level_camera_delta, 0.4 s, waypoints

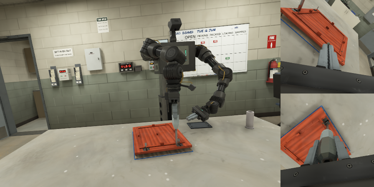R 156 224 631, 0 100 0, -27 0 -96, 34. L 294 336 834, -93 21 -31, -37 -40 84, 2. Base. Camera 428, -1 16 99, 100 9 0

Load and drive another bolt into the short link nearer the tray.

R500504500500500500490 L488495491450508501501 B500500500
